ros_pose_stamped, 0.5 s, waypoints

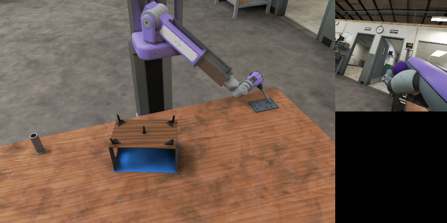R 308 560 64, -60 56 -57, -5 69 72, 0, tips 36 65 102, 19 31 74, 6 28 74, -8 26 70, -21 27 70. Base. Camera 1567 -364 1031, -74 20 -64, 29 96 -3
pose: {position: {x: 0.3078, y: 0.5601, z: 0.0636}, orientation: {x: 0.146, y: -0.875, z: -0.368, w: 0.280}}
gripper: {position: 0.0000}
thumb: {thumb_x: 0.0361, thumb_y: 0.0654, thumb_z: 0.1015}
index: {index_x: 0.0191, index_y: 0.0313, index_z: 0.0737}
middle: {middle_x: 0.0056, middle_y: 0.0284, middle_z: 0.0740}
ring: {ring_x: -0.0085, ring_y: 0.0256, ring_z: 0.0696}
little: {little_x: -0.0207, little_y: 0.0270, little_z: 0.0697}
base: {forward: 0.0000, left: 0.0000, turn_left: 0.000}

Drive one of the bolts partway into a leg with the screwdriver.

pose: {position: {x: 0.3258, y: 0.5814, z: 0.0630}, orientation: {x: 0.117, y: -0.880, z: -0.375, w: 0.266}}
thumb: {thumb_x: 0.0342, thumb_y: 0.0724, thumb_z: 0.0978}
index: {index_x: 0.0191, index_y: 0.0312, index_z: 0.0557}
middle: {middle_x: 0.0056, middle_y: 0.0281, middle_z: 0.0730}
ring: {ring_x: -0.0091, ring_y: 0.0287, ring_z: 0.0526}
little: {little_x: -0.0174, little_y: 0.0270, little_z: 0.0526}
